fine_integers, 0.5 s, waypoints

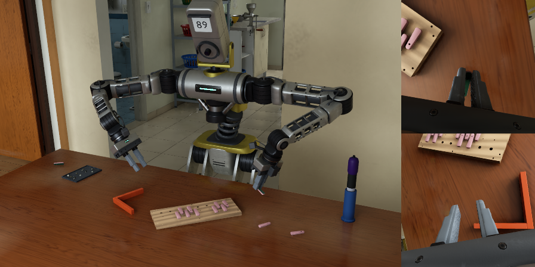R 418 -143 131, 0 62 -78, 96 -23 -18, 27. L 267 282 69, -1 -36 -93, -91 39 -14, 10. Base. Camera 1757 828 829, -84 -44 -33, -46 89 -2
41753,-14283,13149,-20517,-15192,-5251,2719,26712,28168,6851,15629,-24464,4450,1001,0,0,0

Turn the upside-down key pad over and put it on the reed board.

40740,-5799,13649,-15162,-13560,-9622,2718,32228,17511,10851,15016,-19290,9002,733,-6,3,-1
